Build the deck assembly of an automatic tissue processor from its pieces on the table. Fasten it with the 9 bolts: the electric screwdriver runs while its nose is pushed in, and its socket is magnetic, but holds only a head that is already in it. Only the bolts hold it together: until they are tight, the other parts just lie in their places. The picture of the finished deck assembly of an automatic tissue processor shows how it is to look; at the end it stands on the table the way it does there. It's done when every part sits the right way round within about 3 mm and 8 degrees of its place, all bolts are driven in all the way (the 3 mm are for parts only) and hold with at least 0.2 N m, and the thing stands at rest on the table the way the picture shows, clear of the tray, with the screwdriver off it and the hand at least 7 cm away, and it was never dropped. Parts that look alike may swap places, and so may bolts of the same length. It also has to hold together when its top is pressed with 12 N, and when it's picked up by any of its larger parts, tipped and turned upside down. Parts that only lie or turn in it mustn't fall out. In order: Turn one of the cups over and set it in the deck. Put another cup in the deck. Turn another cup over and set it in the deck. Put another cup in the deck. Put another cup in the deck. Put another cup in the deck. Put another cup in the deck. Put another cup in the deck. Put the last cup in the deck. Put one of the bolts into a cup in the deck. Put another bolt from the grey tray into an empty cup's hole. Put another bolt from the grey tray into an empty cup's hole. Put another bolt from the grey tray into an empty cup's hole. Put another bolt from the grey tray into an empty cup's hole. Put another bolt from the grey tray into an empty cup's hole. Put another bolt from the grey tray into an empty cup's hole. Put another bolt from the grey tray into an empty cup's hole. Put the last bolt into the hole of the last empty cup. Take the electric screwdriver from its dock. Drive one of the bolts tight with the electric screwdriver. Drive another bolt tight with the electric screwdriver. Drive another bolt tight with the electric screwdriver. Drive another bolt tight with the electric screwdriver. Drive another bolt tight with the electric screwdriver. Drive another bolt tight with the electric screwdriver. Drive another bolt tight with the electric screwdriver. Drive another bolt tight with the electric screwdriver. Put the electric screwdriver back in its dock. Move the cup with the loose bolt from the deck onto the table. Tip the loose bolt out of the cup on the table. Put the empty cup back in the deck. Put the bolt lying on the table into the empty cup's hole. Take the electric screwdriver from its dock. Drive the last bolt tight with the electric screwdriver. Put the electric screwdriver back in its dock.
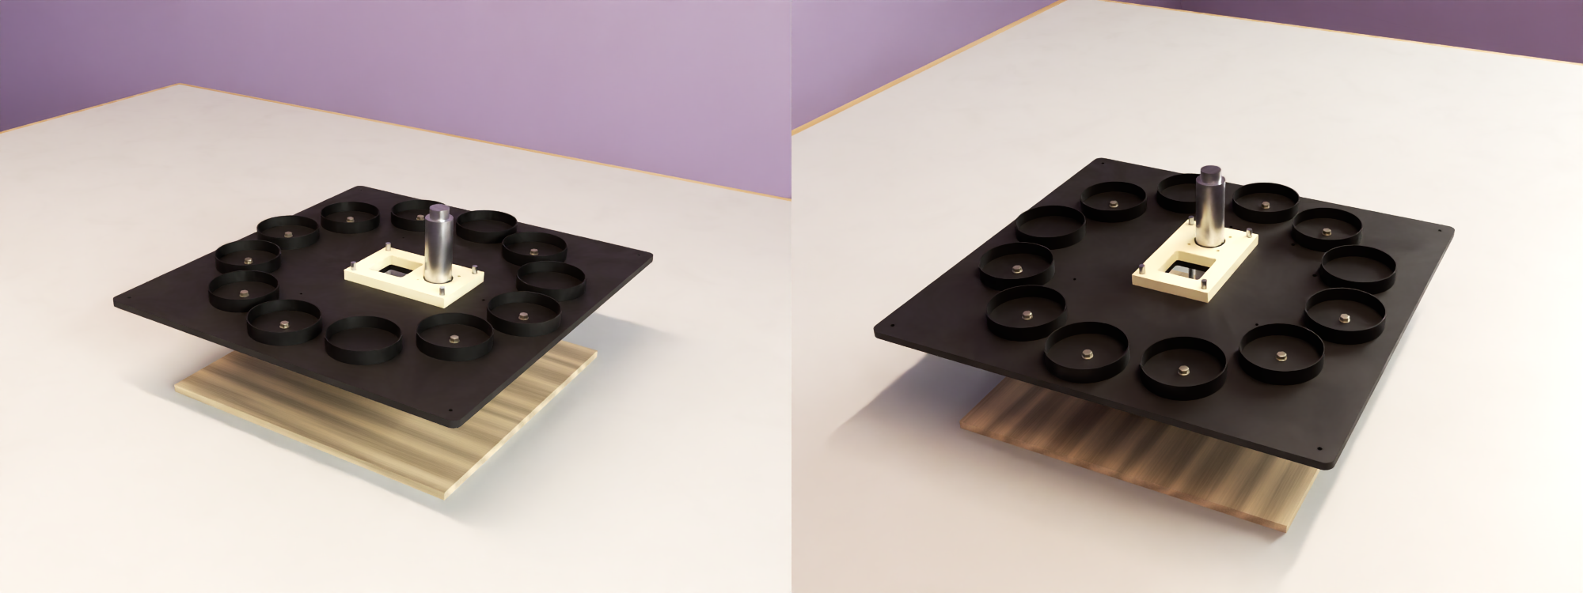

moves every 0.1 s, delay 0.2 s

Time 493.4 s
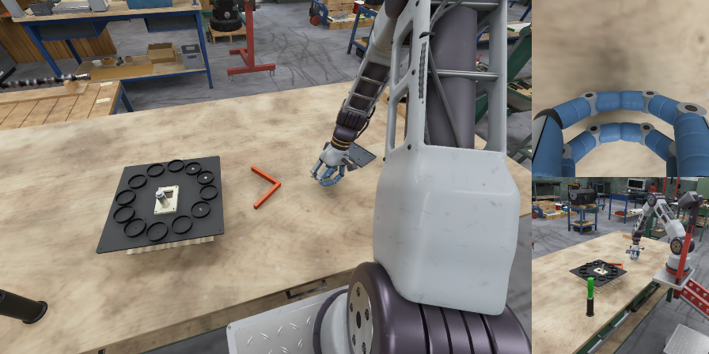C548 R550651377481597483408476468000t519495630i518505630m482504630r482495630e554508342 E484548

R492500502500533497500
R493500501499533498500t500510493i500484489m500484489r500516489
R493500502499533498500t500511492i500483488m500483488r500517488
R493499503499532498500t500512492i500482487m500482487r500518487
R493499504498532498500i500481487
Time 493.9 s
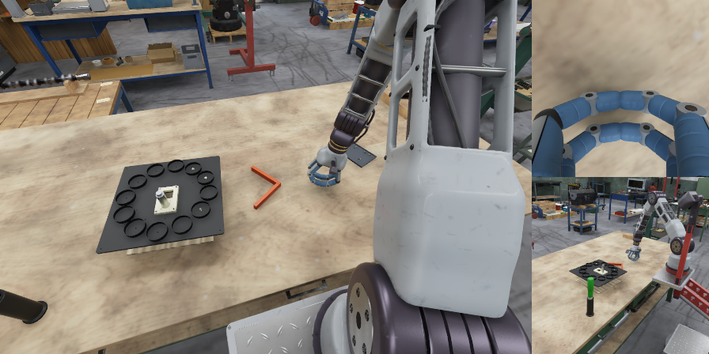C548 R547651378479598495406482527000t519495630i518505630m482504630r482495630e553505340 E484548

R493500504498533498500
R493500505498533498500
R494499506497532498500i500482487
R494500506497532499500t500508494i500487491m500488491r500513491
R494500506497533499500t500500499i500497498m500498498r500503498
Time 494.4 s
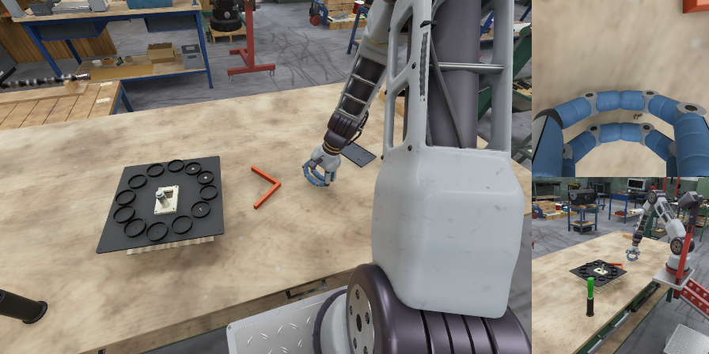C548 R543650381483598503437487577000t519495630i518505630m482504630r482495630e549503339 E484548

R495499506497533500500t500496501i500504501m500505501r500496501
R496499507497533500500m500505501
R497500507498533500500
R497500507498533500500t500499500i500502500r500498500
R498500507497533501500t500499500m500501500
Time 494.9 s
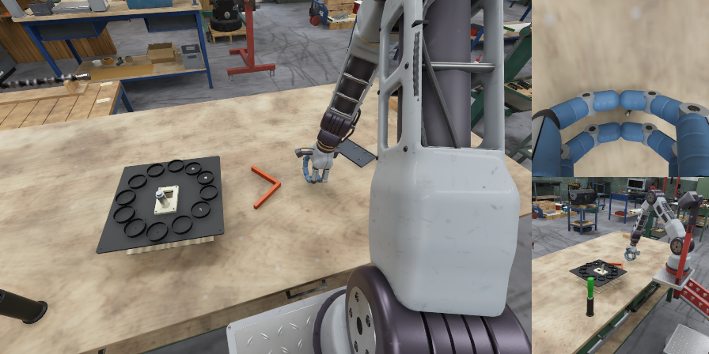C548 R541650384487599506492493599000t519492631i518508631m482507630r482493630e546503339 E484548

R499500507497533502500r500499500
R499500506498532502500
R500499505498530502500
R500500505498524501500
R500500503499516501500
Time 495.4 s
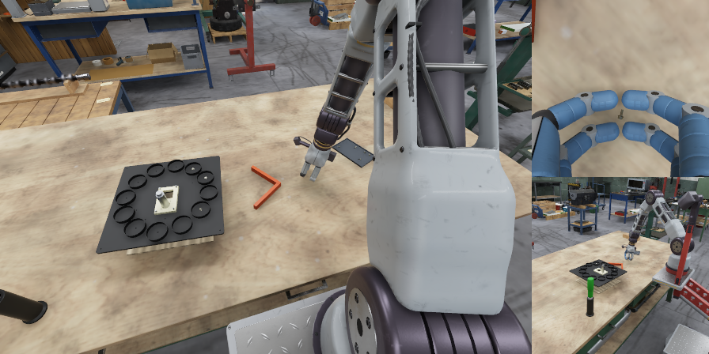C548 R540650388489599509550498586003t519491631i518509631m482509631r482491630e544504339 E484548

R500500501500508501500
hold
R500500501
hold
hold
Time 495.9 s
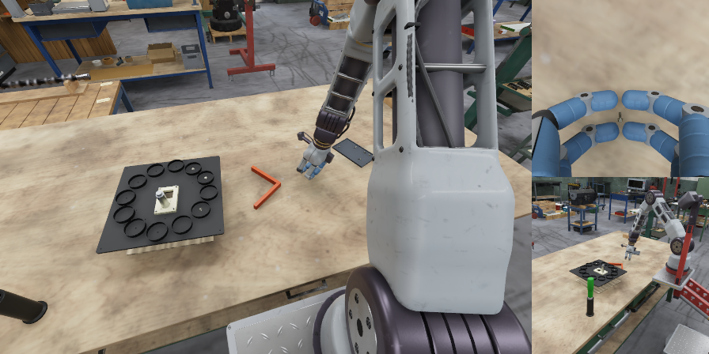C548 R540650389490599510571500570003t519491631i518510631m482509631r482491631e544504340 E484548

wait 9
R499500500
R498501501500499499500
R497503502500498499500
R496504503500498500500
R496503502500498500500
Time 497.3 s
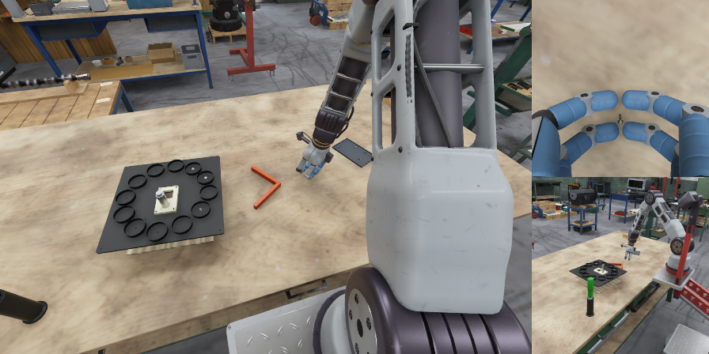C548 R539650389490599510570500571003t519491631i518510631m482509631r482491631e543504340 E484548

R497504501
R499505501
R500504501
R500503500
hold
